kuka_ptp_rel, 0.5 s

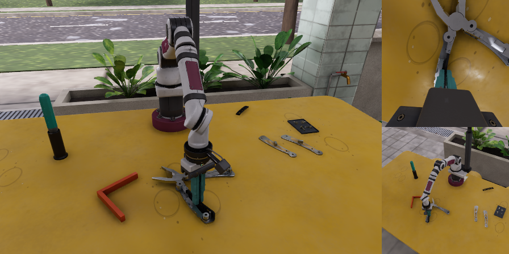R joints -2 57 72 -16 58 139, 504 15 27, 0 0 -100, -45 89 0, 5. Camera 1041 -95 548, -87 15 -48, 17 99 0

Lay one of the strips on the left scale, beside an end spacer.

PTP_REL {A1 -0.10, A2 -0.28, A3 1.11, A4 0.30, A5 -0.98, A6 0.40}
GRIP(0.3)
